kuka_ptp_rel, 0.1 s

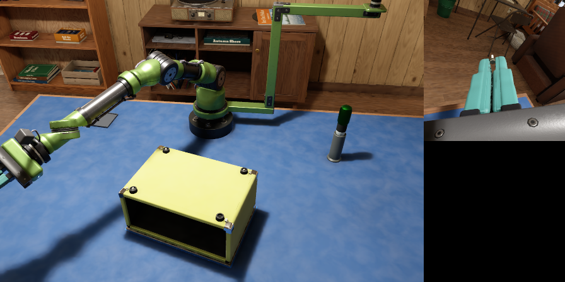R joints 20 56 -19 47 -46 -2 -157, 697 -379 292, 83 -53 -18, -31 -71 63, 6. Camera 1140 166 814, -78 -11 -61, -13 99 -1

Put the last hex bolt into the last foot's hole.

PTP_REL {A1 -2.77, A2 1.05, A3 -5.46, A4 -0.40, A5 4.67, A6 -5.16, A7 -1.84}
GRIP(0.0)
